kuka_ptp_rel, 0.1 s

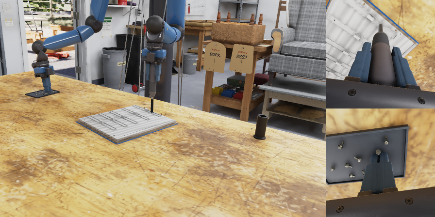R joints 26 9 65 9 -80 -125, 423 -347 778, -2 18 -98, -99 -12 0, 2. L joints 17 -10 116 0 -106 0, 354 297 940, -1 0 -100, -28 96 0, 31. Torso joints 810. Base. Camera 1426 1058 1244, -79 -52 -32, -56 83 5

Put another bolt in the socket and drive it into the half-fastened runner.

R: PTP_REL {A1 -0.03, A2 -0.56, A3 1.52, A4 0.09, A5 -0.88, A6 0.63}
R: GRIP(0.5)
L: PTP_REL {A1 0.18, A2 -0.18, A3 -0.01, A4 0.01, A5 0.20, A6 -0.18}
L: GRIP(0.1)
